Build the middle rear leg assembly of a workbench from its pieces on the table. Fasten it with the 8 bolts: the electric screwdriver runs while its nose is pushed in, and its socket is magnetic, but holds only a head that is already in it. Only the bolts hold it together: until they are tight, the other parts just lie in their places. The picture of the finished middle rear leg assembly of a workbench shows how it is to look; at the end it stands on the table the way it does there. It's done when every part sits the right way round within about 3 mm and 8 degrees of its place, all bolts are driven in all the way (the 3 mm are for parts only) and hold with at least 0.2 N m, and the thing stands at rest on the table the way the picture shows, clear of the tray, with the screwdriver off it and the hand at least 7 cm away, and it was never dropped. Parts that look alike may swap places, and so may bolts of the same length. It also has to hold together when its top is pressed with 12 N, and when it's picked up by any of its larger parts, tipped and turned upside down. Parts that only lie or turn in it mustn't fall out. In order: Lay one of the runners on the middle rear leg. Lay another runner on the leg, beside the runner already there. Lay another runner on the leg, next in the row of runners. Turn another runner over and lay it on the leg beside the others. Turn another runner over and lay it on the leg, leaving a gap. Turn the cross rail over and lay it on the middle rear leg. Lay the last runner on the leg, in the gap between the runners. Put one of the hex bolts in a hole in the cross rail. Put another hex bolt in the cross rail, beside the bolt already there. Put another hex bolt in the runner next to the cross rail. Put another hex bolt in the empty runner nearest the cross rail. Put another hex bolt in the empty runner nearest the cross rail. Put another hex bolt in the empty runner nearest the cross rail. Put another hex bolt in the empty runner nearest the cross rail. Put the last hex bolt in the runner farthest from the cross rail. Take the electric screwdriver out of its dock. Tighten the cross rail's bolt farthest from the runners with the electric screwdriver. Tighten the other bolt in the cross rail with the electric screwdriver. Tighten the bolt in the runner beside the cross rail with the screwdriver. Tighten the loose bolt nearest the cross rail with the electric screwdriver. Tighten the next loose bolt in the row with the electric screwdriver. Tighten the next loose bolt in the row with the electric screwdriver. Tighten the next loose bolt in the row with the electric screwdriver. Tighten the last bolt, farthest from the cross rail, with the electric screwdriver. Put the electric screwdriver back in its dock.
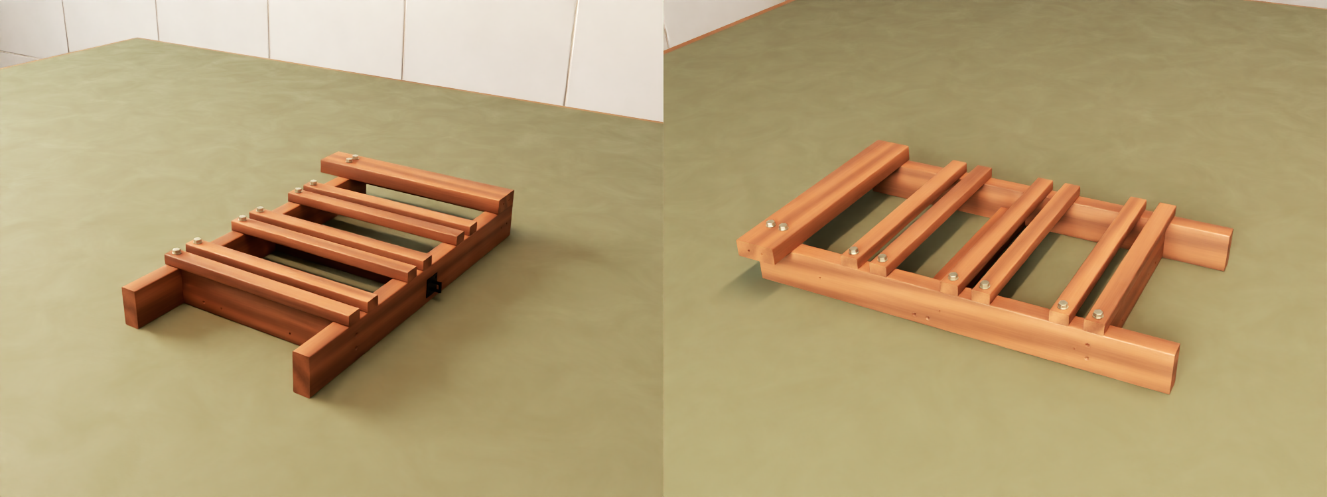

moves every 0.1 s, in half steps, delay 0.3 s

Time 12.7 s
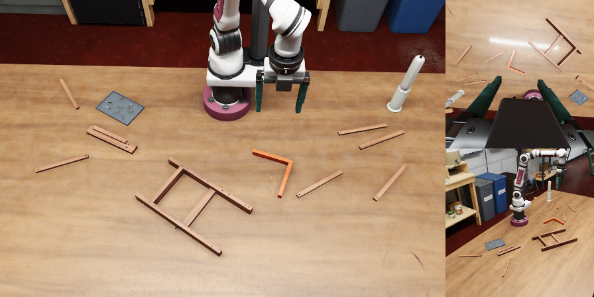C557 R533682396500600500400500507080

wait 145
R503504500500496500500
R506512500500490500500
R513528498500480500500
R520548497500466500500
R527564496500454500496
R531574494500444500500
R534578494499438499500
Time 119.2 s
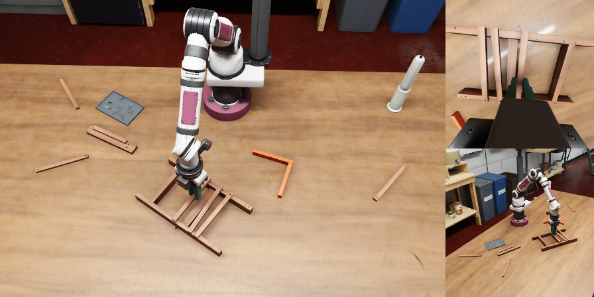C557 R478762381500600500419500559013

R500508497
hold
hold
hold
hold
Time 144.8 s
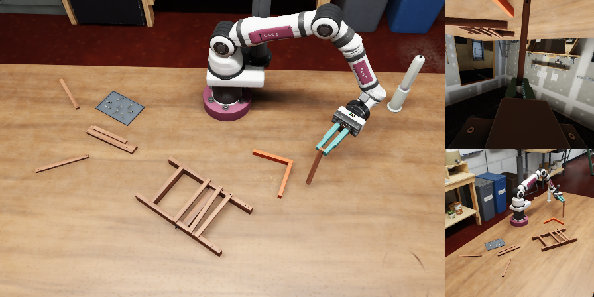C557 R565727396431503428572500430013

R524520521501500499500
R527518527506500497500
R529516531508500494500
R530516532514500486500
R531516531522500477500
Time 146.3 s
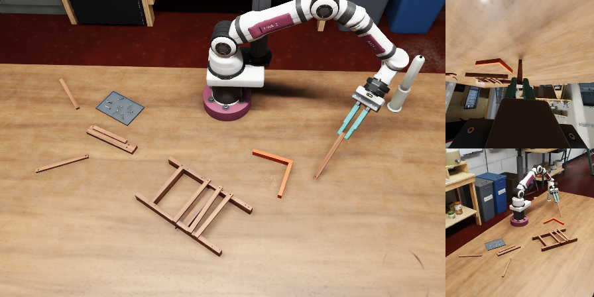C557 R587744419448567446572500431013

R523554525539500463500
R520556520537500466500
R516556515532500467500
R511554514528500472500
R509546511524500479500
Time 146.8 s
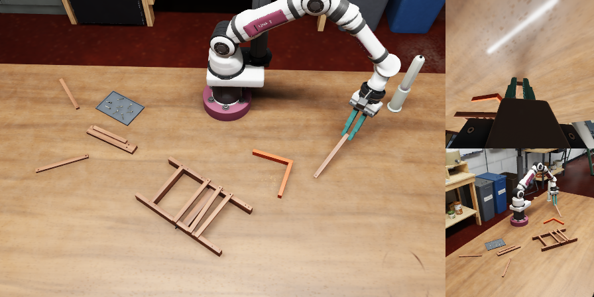C557 R595757427477594476572500431013

R504538507518500484500
R503528503513500487500
R501518501508500491500
R501510501504500496500
R501506501
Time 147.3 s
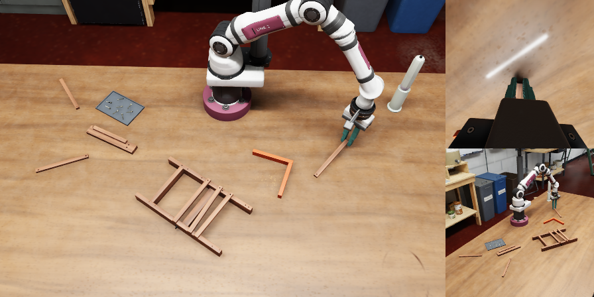C557 R597770430497600497572500430013

R501502501501500499500
R500500500501500499507
hold
hold
hold
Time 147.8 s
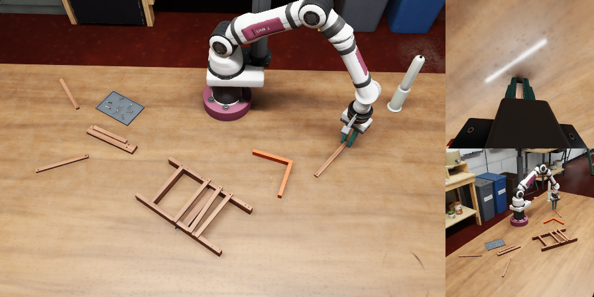C557 R598772430500600500572500430013

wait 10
R500498500
R500490500
R499482499
R494474494
R487468487
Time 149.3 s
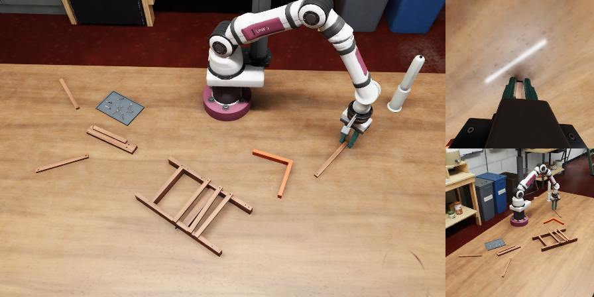C557 R598771430500600500572500430020

R476472473
R462480459500500500506
R449492449
R443500444
R447500445
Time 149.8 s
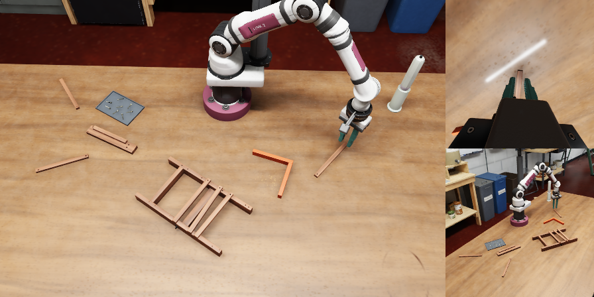C557 R594765426500600500572500430020

R456498454
R469498469
R480500480
R490500490
hold
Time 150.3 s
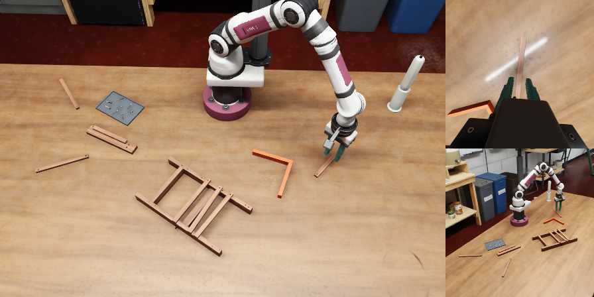C557 R581764412501600500572499430026

hold
hold
hold
hold
hold
hold
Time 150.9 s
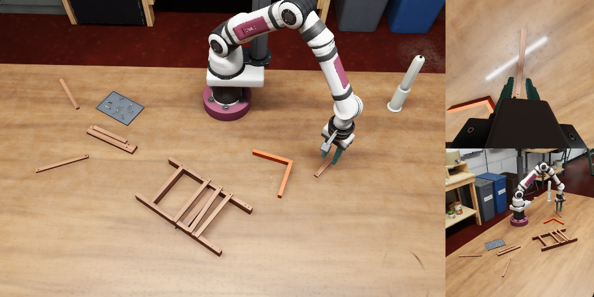C557 R579764411500600500572500430026

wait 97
R500502500
R501506501
R504510504
R506516506
R506522506
R506524506
R504522504500502500500
R501516501
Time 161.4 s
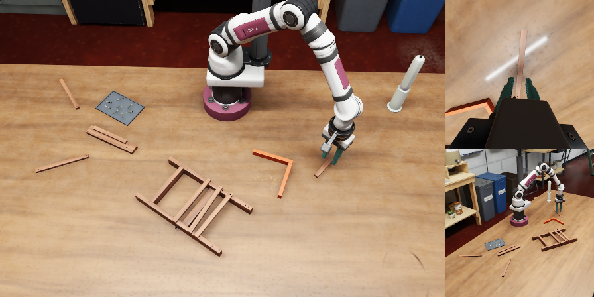C557 R580766411500600500572500430026

R501512501
R500508500
R500504500
hold
R500500500500500500496
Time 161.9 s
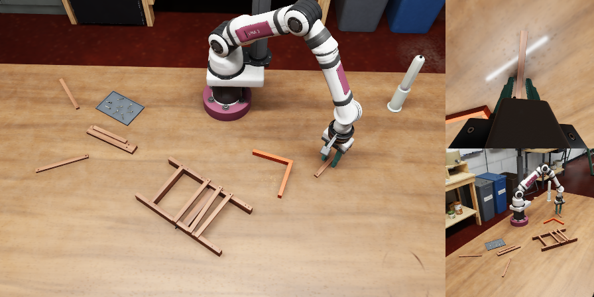C557 R581771412500600500571500430026

hold
hold
R500500500500500500496
hold
R500500500500500500496
